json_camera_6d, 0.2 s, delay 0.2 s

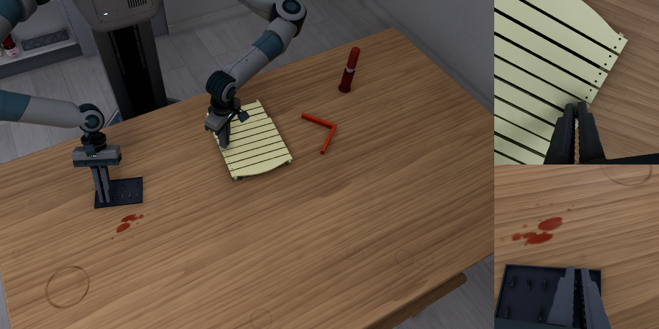R -438 102 1258, 2 90 43, -100 5 -5, 8. L -75 -73 1357, -1 57 82, -54 69 -48, 6. Base. Camera 1133, 2 -57 -82
{"right": {"position": [-0.438, 0.102, 1.258], "rotation": [0.069, 0.429, -0.901, -0.997, 0.051, -0.052], "gripper": 0.008}, "left": {"position": [-0.075, -0.073, 1.357], "rotation": [0.843, 0.449, -0.295, -0.538, 0.691, -0.483], "gripper": 0.006}, "base": [0.000, 0.000, 0.000]}

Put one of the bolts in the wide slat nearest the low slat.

{"right": {"position": [-0.438, 0.102, 1.258], "rotation": [0.069, 0.429, -0.901, -0.997, 0.051, -0.052], "gripper": 0.009}, "left": {"position": [-0.076, -0.072, 1.359], "rotation": [0.843, 0.451, -0.294, -0.538, 0.690, -0.484], "gripper": 0.004}, "base": [0.000, 0.000, 0.000]}
